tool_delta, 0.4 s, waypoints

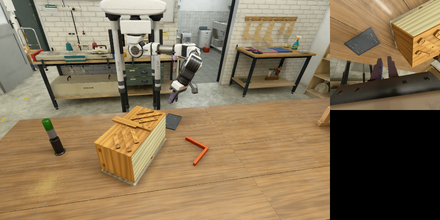R 39 432 769, -43 90 4, -52 -22 -83, 15. Base. Camera 1380, 1 54 84, 100 -2 0

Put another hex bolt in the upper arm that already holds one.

R534374603506453467500 B500500500
